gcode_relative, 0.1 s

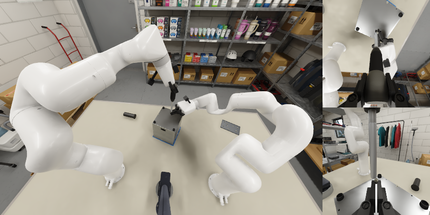R 407 -23 1012, -50 86 -4, 87 50 0, 3. L 391 -5 1228, 6 -42 -91, 99 14 1, 34. Camera -81 9 1568, 68 8 -73, 11 -99 0

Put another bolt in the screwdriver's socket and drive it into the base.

T1 G91 G1 X0.0 Y0.0 Z0.0 A0.0 B0.0 C0.0 S3.4
T2 G91 G1 X-0.2 Y-0.1 Z-2.5 A0.0 B0.0 C0.0 S19.8
